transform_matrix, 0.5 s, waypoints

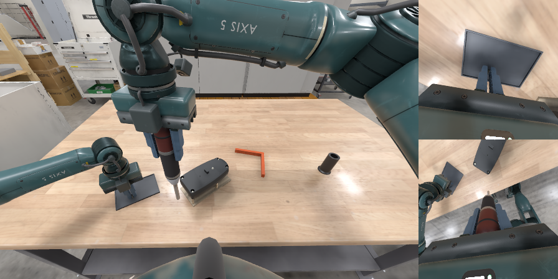R 330 80 1069, 0 0 -100, -17 -99 0, 34. L 419 277 778, 0 0 -100, 49 -87 0, 6. Base. Head 0 39. Camera 115 0 1273, 78 0 -63, 0 -100 0
right matrix: 0.985 -0.171 0.001 0.330 -0.171 -0.985 0.003 0.080 0.001 -0.004 -1.000 1.069; gripper: 0.034
left matrix: 0.869 0.494 -0.005 0.419 0.494 -0.869 -0.002 0.277 -0.005 -0.001 -1.000 0.778; gripper: 0.006
base: 0.000 0.000 0.000
head: 0.000 0.679

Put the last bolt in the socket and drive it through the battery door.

right matrix: 0.985 -0.171 0.002 0.330 -0.171 -0.985 0.004 0.080 0.001 -0.004 -1.000 1.070; gripper: 0.000
left matrix: 0.870 0.494 0.000 0.421 0.494 -0.870 -0.002 0.277 -0.001 0.002 -1.000 0.776; gripper: 0.021
